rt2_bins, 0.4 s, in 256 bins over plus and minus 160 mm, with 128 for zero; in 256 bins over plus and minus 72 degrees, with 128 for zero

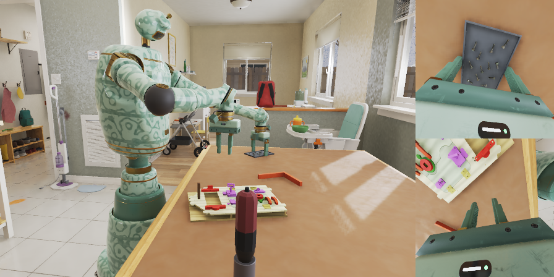R 449 -217 152, 0 -1 -100, -98 18 0, 32. L 602 329 14, 1 0 -100, 64 -76 1, 96. Base. Camera 543 -1231 410, -15 97 -20, 99 16 0

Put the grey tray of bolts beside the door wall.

0 128 128 128 128 128 128 181 129 129 138 128 128 128 54 128 128 128
